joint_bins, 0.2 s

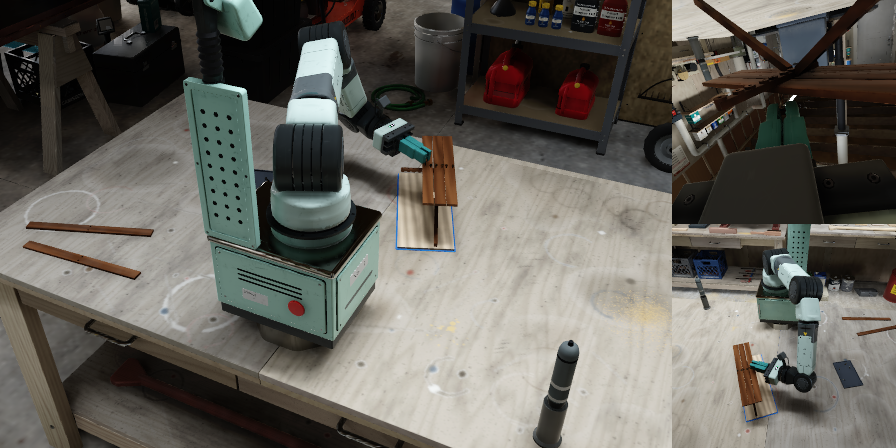R joints -24 76 -12 72 -45 95 -31, 472 -73 151, -32 -94 -14, 95 -33 0, 6. Camera -927 -554 1003, 72 37 -58, 45 -89 -1

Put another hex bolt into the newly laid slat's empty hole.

128 128 128 129 128 127 129 0
